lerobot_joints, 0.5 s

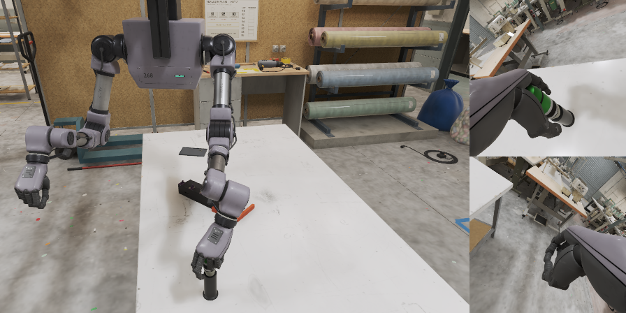R joints 5 13 111 12 -78 5, 500 -331 207, 0 0 -100, 100 0 0, 0, tips 15 41 108, 21 50 110, 5 43 70, -11 41 62, -27 38 56. L joints 39 0 52 23 -66 -40, 647 211 122, -9 0 -100, -81 58 7, 62, tips 14 -8 124, 24 -85 125, 5 -85 125, -11 -40 66, -27 -38 59. Torso joints 563. Base. Camera 1351 284 831, -89 -1 -45, -2 100 2
{"right_j1.pos": 5.1, "right_j2.pos": 13.4, "right_j3.pos": 110.7, "right_j4.pos": 11.7, "right_j5.pos": -78.3, "right_j6.pos": 4.9, "right_grip.pos": 0, "right_thumb_x.pos": 15.2, "right_thumb_y.pos": 41.0, "right_thumb_z.pos": 108.2, "right_index_x.pos": 21.1, "right_index_y.pos": 50.2, "right_index_z.pos": 109.6, "right_middle_x.pos": 5.0, "right_middle_y.pos": 43.5, "right_middle_z.pos": 70.3, "right_ring_x.pos": -11.4, "right_ring_y.pos": 40.7, "right_ring_z.pos": 62.0, "right_little_x.pos": -27.2, "right_little_y.pos": 38.2, "right_little_z.pos": 56.4, "left_j1.pos": 38.7, "left_j2.pos": 0.3, "left_j3.pos": 51.7, "left_j4.pos": 22.8, "left_j5.pos": -65.6, "left_j6.pos": -39.9, "left_grip.pos": 65, "left_thumb_x.pos": 14.5, "left_thumb_y.pos": -7.8, "left_thumb_z.pos": 124.0, "left_index_x.pos": 24.0, "left_index_y.pos": -85.1, "left_index_z.pos": 125.1, "left_middle_x.pos": 5.0, "left_middle_y.pos": -85.2, "left_middle_z.pos": 125.1, "left_ring_x.pos": -11.3, "left_ring_y.pos": -40.3, "left_ring_z.pos": 65.6, "left_little_x.pos": -27.0, "left_little_y.pos": -37.5, "left_little_z.pos": 58.9, "t1.pos": 562.9, "forward.pos": 0.0, "left.pos": 0.0, "turn_left.pos": 0.0}

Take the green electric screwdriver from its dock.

{"right_j1.pos": 5.1, "right_j2.pos": 13.4, "right_j3.pos": 110.7, "right_j4.pos": 11.7, "right_j5.pos": -78.3, "right_j6.pos": 4.9, "right_grip.pos": 0, "right_thumb_x.pos": 15.4, "right_thumb_y.pos": 43.0, "right_thumb_z.pos": 107.2, "right_index_x.pos": 21.1, "right_index_y.pos": 48.2, "right_index_z.pos": 108.5, "right_middle_x.pos": 5.0, "right_middle_y.pos": 44.1, "right_middle_z.pos": 69.6, "right_ring_x.pos": -11.5, "right_ring_y.pos": 40.7, "right_ring_z.pos": 62.1, "right_little_x.pos": -27.2, "right_little_y.pos": 38.2, "right_little_z.pos": 56.5, "left_j1.pos": 38.0, "left_j2.pos": 0.1, "left_j3.pos": 58.5, "left_j4.pos": 21.7, "left_j5.pos": -71.2, "left_j6.pos": -37.3, "left_grip.pos": 65, "left_thumb_x.pos": 14.7, "left_thumb_y.pos": -8.0, "left_thumb_z.pos": 123.9, "left_index_x.pos": 24.0, "left_index_y.pos": -85.2, "left_index_z.pos": 124.8, "left_middle_x.pos": 5.0, "left_middle_y.pos": -85.9, "left_middle_z.pos": 125.0, "left_ring_x.pos": -11.5, "left_ring_y.pos": -40.2, "left_ring_z.pos": 65.8, "left_little_x.pos": -27.3, "left_little_y.pos": -37.5, "left_little_z.pos": 59.0, "t1.pos": 563.0, "forward.pos": -0.2, "left.pos": -0.1, "turn_left.pos": 0.0}
